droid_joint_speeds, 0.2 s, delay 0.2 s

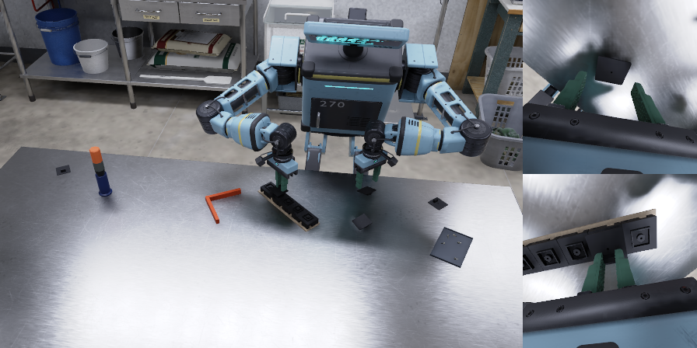R joints 93 48 -70 120 74 -98 112, 436 -209 61, 0 0 -100, -70 -72 0, 17. L joints 108 32 -94 129 75 -88 -43, 351 94 47, 0 0 -100, 64 -77 0, 68. Torso joints 365. Base. Camera 1748 -100 1133, -78 -11 -61, -14 99 0

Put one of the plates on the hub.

[-0.03, -0.01, -0.02, -0.01, -0.04, 0.03, -0.01, 1.00, 0.00, 0.00, 0.00, 0.00, 0.00, 0.00, 0.00, 0.39, 0.000, 0.000, 0.000, 0.00]
